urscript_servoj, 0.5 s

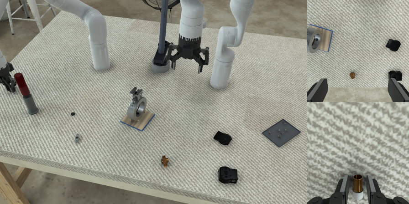R joints -48 45 4 97 -4 39 42, 371 -708 28, -1 0 -100, -20 -98 0, 26. L joints -8 14 -40 85 9 83 148, 422 182 351, 0 0 -100, 0 100 0, 85. Camera 1250 253 989, -69 -16 -70, -23 97 0
servoj([-0.8376, 0.7834, 0.0686, 1.6915, -0.0650, 0.6800, 0.7336]) # right
rq_move(177) # right
servoj([-0.1464, 0.2521, -0.6930, 1.4909, 0.1609, 1.4563, 2.5918]) # left
rq_move(0) # left

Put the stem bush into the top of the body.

rq_move(209) # right
